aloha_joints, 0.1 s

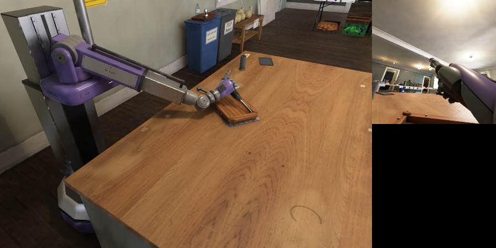R joints -30 67 182 129 -52 -106, 640 521 100, 8 93 -36, 51 27 82, 0, tips 64 96 80, 21 35 73, 5 34 75, -11 33 75, -28 43 77. Torso joints 595. Base. Camera 1123 -618 698, -47 67 -58, 83 56 -2
[-0.517, 1.167, 0.182, 2.255, -0.899, -1.844, 0.00, 0.064, 0.096, 0.080, 0.021, 0.035, 0.073, 0.005, 0.034, 0.075, -0.011, 0.033, 0.075, -0.028, 0.043, 0.077, 0.595, 0.000, 0.000, 0.000]

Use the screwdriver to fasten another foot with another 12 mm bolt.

[-0.500, 1.196, 0.180, 2.069, -0.876, -1.709, 0.00, 0.064, 0.096, 0.080, 0.022, 0.036, 0.068, 0.005, 0.035, 0.070, -0.011, 0.033, 0.071, -0.028, 0.044, 0.076, 0.595, 0.000, 0.000, 0.000]
